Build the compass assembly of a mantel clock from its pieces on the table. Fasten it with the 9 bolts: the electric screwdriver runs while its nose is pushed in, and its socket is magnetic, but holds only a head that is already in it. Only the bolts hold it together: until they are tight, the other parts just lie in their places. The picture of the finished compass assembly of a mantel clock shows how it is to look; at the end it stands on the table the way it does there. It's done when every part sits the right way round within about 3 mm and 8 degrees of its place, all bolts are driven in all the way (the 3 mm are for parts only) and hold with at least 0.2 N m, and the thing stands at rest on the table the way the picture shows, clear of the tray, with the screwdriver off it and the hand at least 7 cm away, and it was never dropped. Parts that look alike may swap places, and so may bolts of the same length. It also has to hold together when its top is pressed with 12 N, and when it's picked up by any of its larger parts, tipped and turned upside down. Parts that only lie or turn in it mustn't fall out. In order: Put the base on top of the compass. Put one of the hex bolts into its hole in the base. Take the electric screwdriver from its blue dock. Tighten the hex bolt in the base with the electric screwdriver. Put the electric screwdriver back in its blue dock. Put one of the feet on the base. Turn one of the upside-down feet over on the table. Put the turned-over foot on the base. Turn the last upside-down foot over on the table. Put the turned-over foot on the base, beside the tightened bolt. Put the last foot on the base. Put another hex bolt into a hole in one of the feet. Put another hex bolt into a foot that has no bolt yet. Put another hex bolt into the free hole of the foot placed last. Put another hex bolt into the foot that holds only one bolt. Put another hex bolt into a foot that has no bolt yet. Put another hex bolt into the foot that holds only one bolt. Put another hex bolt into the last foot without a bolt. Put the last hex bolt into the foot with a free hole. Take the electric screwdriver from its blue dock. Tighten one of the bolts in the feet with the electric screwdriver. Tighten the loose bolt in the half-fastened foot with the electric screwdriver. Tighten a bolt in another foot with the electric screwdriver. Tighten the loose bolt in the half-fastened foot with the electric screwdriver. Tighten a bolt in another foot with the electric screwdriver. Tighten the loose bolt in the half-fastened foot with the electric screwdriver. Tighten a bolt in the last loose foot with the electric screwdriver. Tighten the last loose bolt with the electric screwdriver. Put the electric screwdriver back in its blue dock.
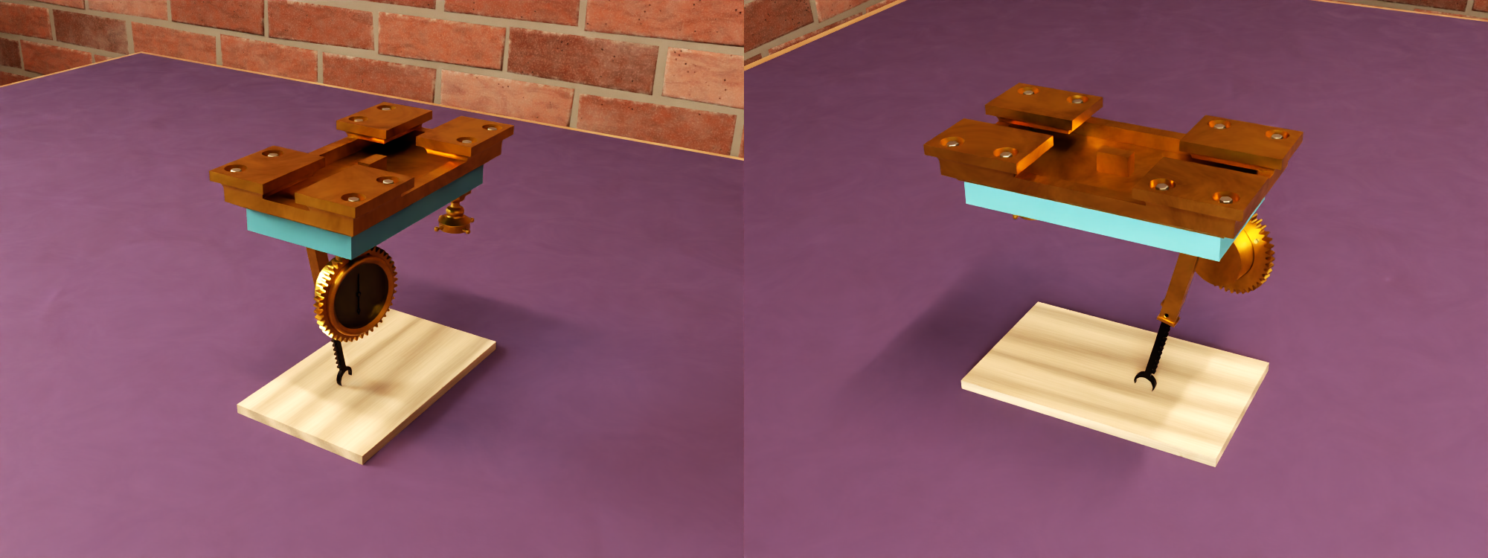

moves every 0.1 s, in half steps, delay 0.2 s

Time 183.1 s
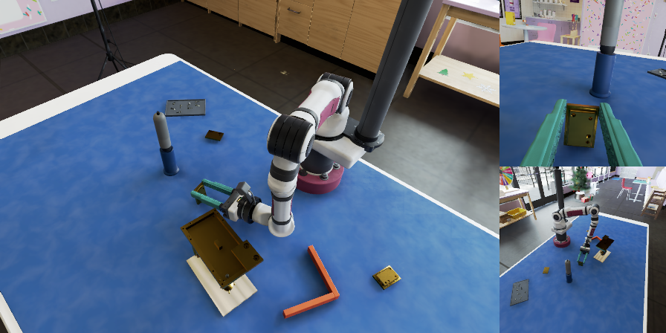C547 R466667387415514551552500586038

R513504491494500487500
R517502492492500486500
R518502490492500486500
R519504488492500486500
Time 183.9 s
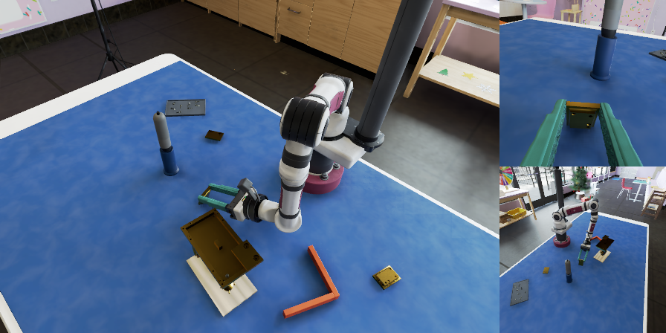C547 R472669384419533549552500586038

R517516487488502481500
R516518489488500481500
R513518491488500481500
R510520495488500481500
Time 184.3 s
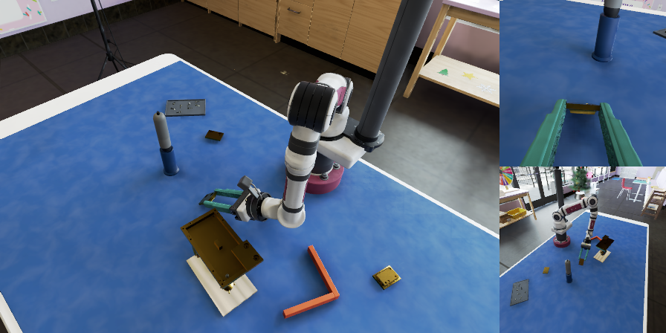C547 R476672381425547546552500585038

R508520495490500482500
R507520497491500485500
R503518499493500489500
R500516500495500490500
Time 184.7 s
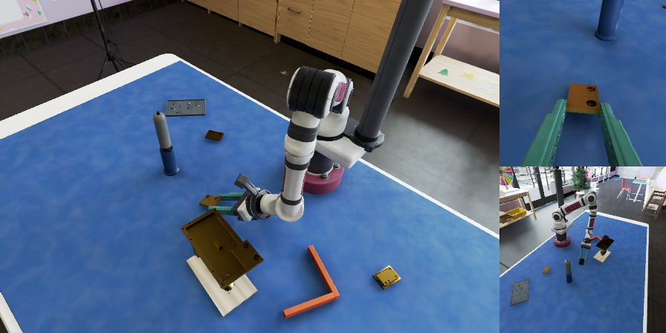C547 R479675380432559542552499585038

R500510500495500492500
hold
hold
hold
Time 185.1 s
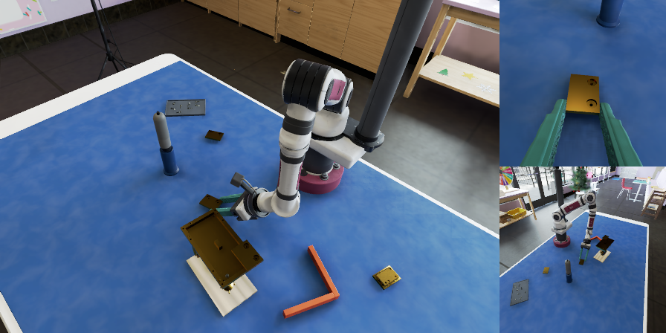C547 R479677380435565540552500585038

hold
hold
R500506500501500498522
hold
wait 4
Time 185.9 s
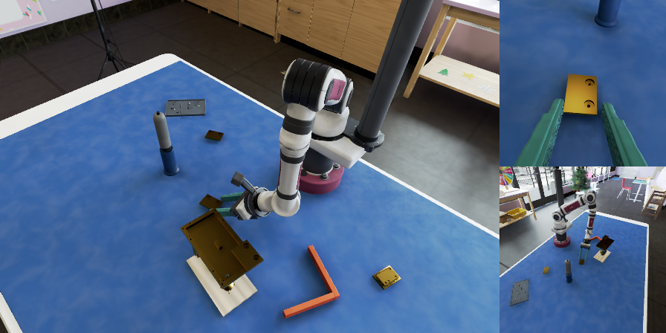C547 R480677380435564541553499585057

hold
R493504496499498497500
R493500496498498496500
R491494499495498492500
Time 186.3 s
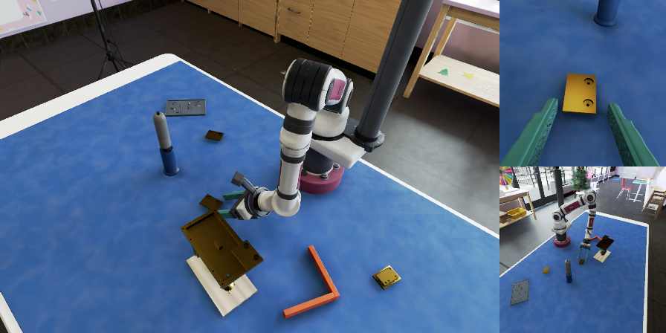C547 R480677380436565540553499585059

R493488503491500485500
R492488505485500474500
R490490505479500466500
R490494508474500458500
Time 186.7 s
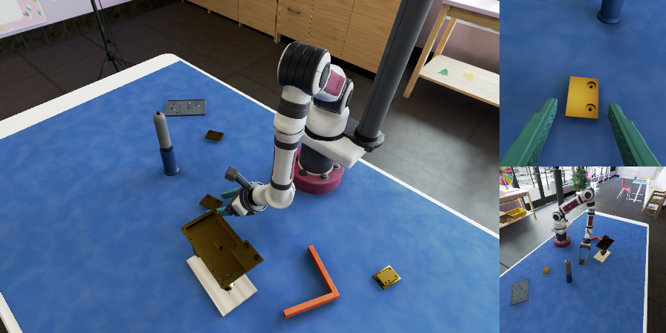C547 R478676380443574535552499585060

R492494509473500453500
R494494506474500455500
R492494502477500462500
R493496500479500466500
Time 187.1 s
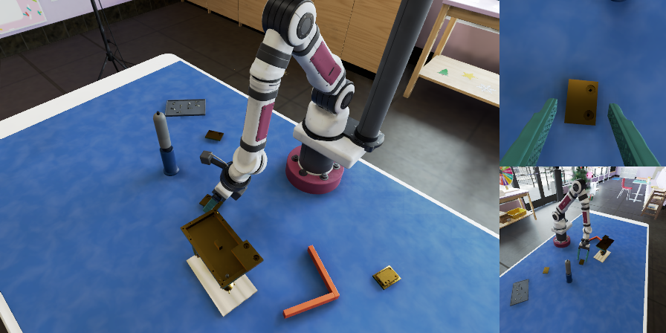C547 R476674382470593519552499586060

R494498501480500468500
R494496501480500468500
R496496500484500473500
R499496497487498483500
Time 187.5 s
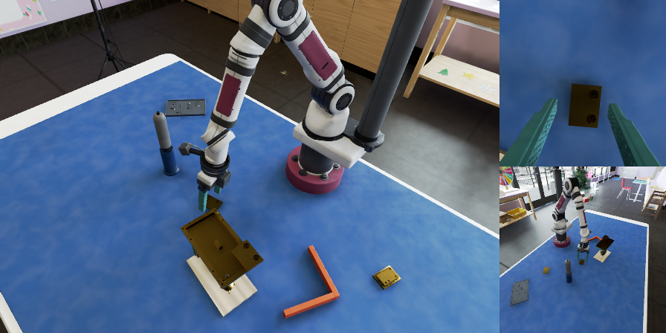C547 R473673382491599505552500585060

R501498498494498491500
hold
hold
hold
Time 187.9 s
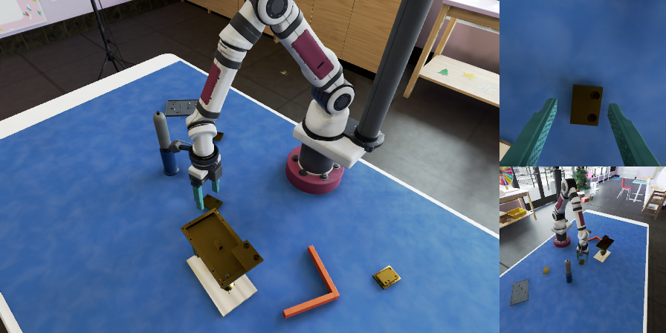C547 R473672382499600499552501586060

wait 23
R502504501
R504510500500500500490
R507516500
R507518500
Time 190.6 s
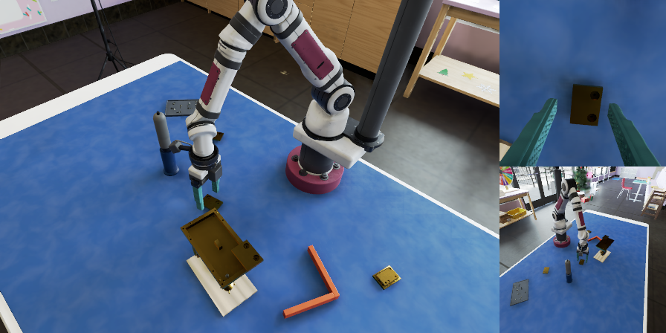C547 R473673382499600500552501586060

R506520501498502499500
R505518503
R502514501
R500510500
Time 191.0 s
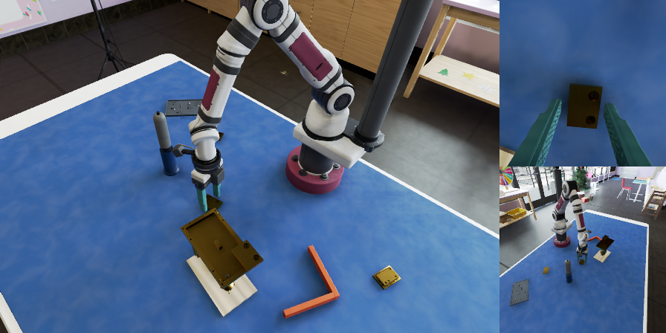C547 R475677382500600499552501585050

hold
hold
R498500499500500500460
R498500499500500500460
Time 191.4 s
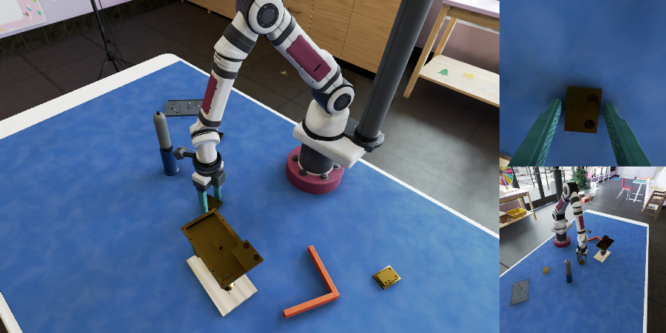C547 R475678382500600499552501585050

R500500500500500500460
R500500500500500500460
R500500500500500500490
R500500500500500500490
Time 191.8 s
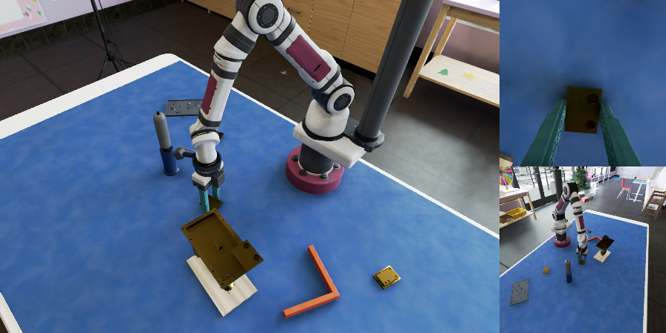C547 R475678382500600499552501585037

R500500500500500500490
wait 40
R500496500
R501490498
R500476496500508500500
R499456490500520500500
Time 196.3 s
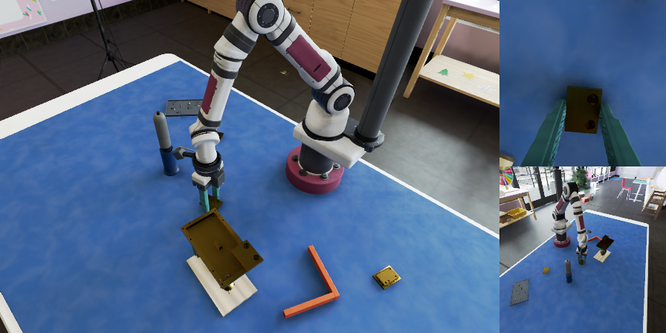C547 R475678382500600499552501585037

R499436483500538500500
R497422475500558500500
R495414466500578500500
R492410460501590498500
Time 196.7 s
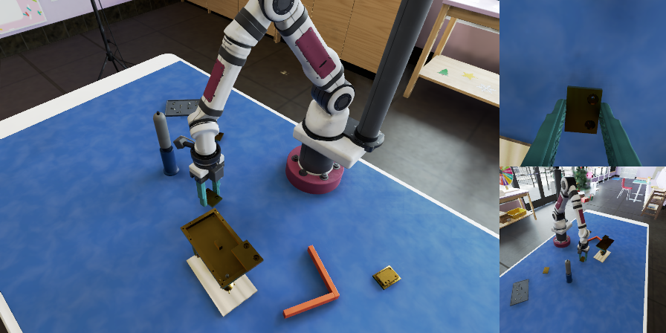C547 R475665379499600499573502569037

R493410455501598498500
R493414451500600500500
R493422451500600500500
R492432453498602499500
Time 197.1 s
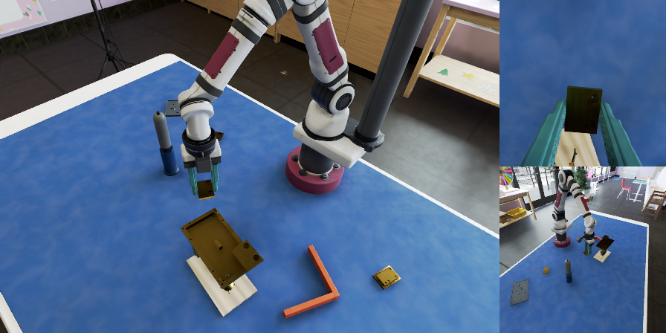C547 R473647369499600500600501508037

R493444455498602499500
R493454455500598500500
R494466456500596500500
R498478458499594502500
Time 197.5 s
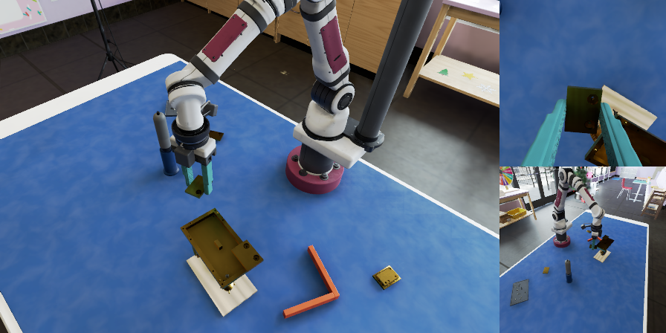C547 R472635360499600500580501440037

R497488460499592502500
R497496460499590502500
R495504459499590502500
R496510462499590502500
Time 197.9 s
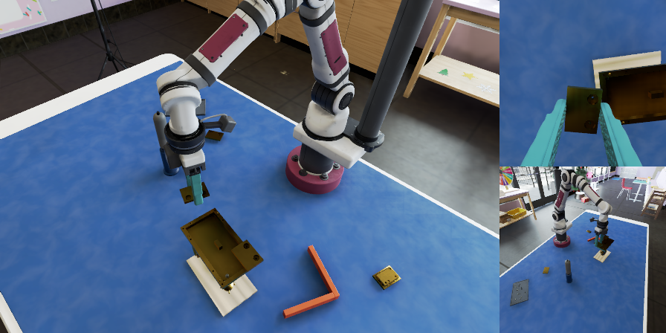C547 R471632351499600501525501403037

R494512464497590501500
R494516464497590501500
R496518465499588502500
R497516467499580502500
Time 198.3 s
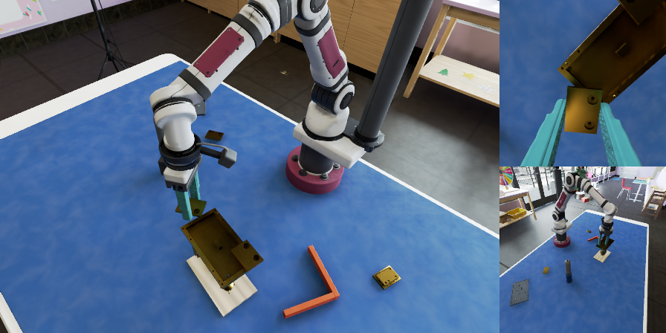C547 R470634343500600500461500408037

R498512473497566501500
R500508481497546501500
R500504488499526502500
hold
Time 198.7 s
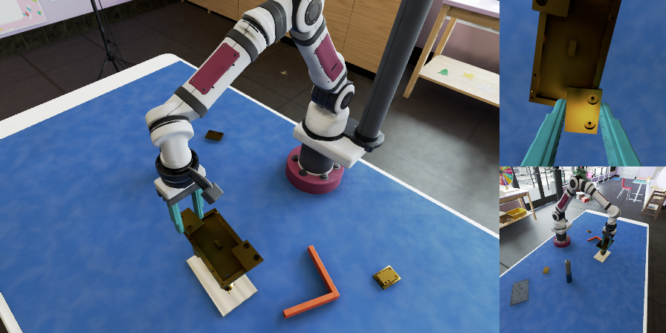C547 R469637338500600500423500436037

hold
hold
hold
hold
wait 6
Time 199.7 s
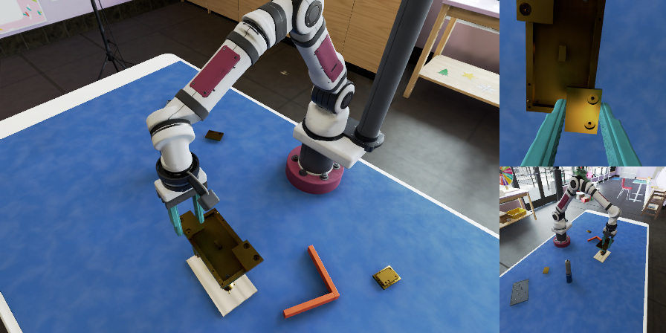C547 R469637337499600500420499439037

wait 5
R500502500500502500500
R501508498
R501514498
R502518497
R501516498500502500500
R500512500
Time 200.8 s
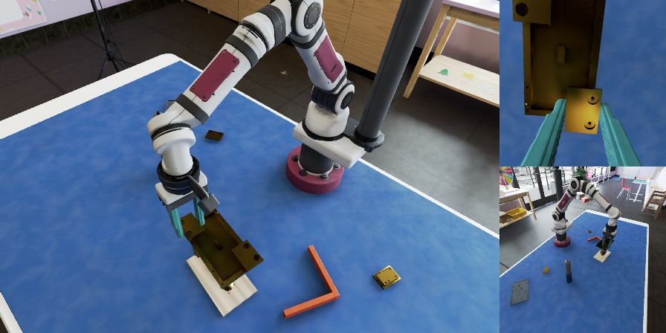C547 R469640337499600500420499440037

R500508500
R500504500
hold
hold
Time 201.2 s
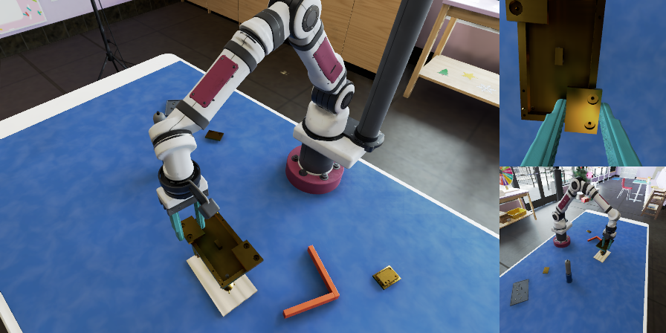C547 R469642337499600500419500441037

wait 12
R501504498498500499514
R501504498498500499509
hold
R500502500
